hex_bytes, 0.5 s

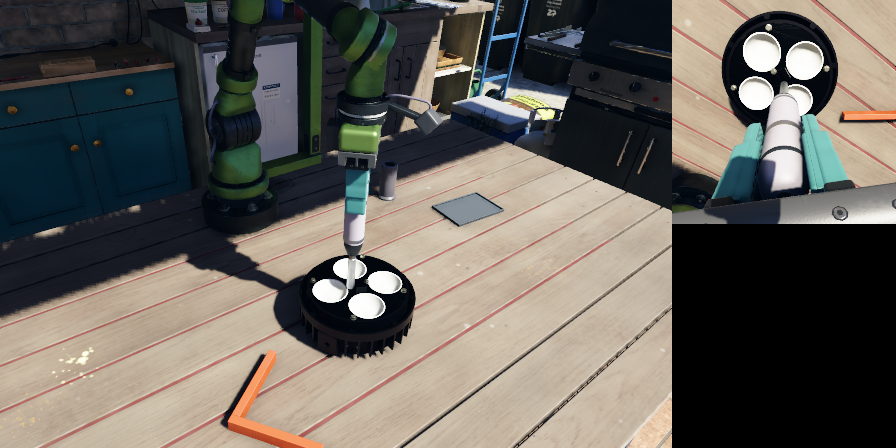R 43 345 594, 1 100 0, -15 0 -99, 32. Camera 590, 2 55 83, 100 -4 0

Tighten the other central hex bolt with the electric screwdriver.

85A79F6B9800800800FF0
